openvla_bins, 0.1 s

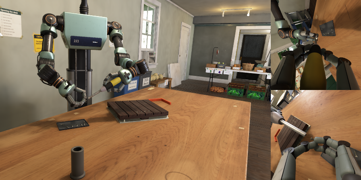R -265 68 996, 75 64 17, -39 63 -67, 0, tips 0 -4 129, 12 4 130, -12 2 130. L -149 -18 1034, -80 50 -33, 51 86 7, 23, tips 0 20 145, 12 -19 146, -12 -20 147. Base. Camera 1168, 5 -98 -21

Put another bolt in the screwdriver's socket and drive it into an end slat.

128 127 128 129 127 130 0 128 128 128 128 128 128 128 128 128 128 128 128 128 128 128 17 128 128 128 128 128 128 128 128 128 128 128 128
